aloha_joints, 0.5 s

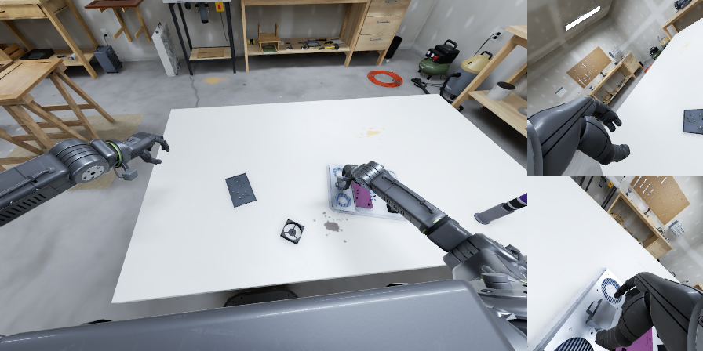R joints 16 51 -33 89 24 -50 45, 526 -383 810, 1 -4 -100, 97 -24 2, 38, tips 12 5 104, 13 74 105, 5 37 62, -8 34 55, -18 33 50. L joints 58 74 -71 115 52 -30 31, 541 259 1025, 31 -15 -94, -85 40 -34, 28, tips 13 -19 105, 20 -60 105, 5 -60 105, -8 -34 55, -17 -33 50. Torso joints 789. Base. Head -6 54. Camera 126 -7 1449, 58 -6 -81, -10 -99 0
[1.016, 1.300, -1.232, 2.008, 0.911, -0.515, 0.536, 0.35, 0.013, -0.019, 0.105, 0.020, -0.060, 0.105, 0.005, -0.060, 0.105, -0.008, -0.034, 0.055, -0.017, -0.033, 0.050, 0.281, 0.888, -0.578, 1.550, 0.417, -0.879, 0.792, 0.47, 0.012, 0.005, 0.104, 0.013, 0.074, 0.105, 0.005, 0.037, 0.062, -0.008, 0.034, 0.055, -0.018, 0.033, 0.050, 0.789, 0.000, 0.000, 0.000, -0.104, 0.942]

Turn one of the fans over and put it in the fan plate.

[1.016, 1.299, -1.232, 2.007, 0.911, -0.515, 0.536, 0.35, 0.013, -0.019, 0.104, 0.020, -0.060, 0.105, 0.005, -0.060, 0.105, -0.008, -0.034, 0.055, -0.017, -0.033, 0.050, 0.288, 0.926, -0.560, 1.620, 0.453, -0.937, 0.792, 0.47, 0.012, 0.005, 0.104, 0.013, 0.074, 0.105, 0.005, 0.037, 0.062, -0.008, 0.034, 0.055, -0.018, 0.033, 0.049, 0.789, 0.000, 0.000, 0.000, -0.104, 0.943]
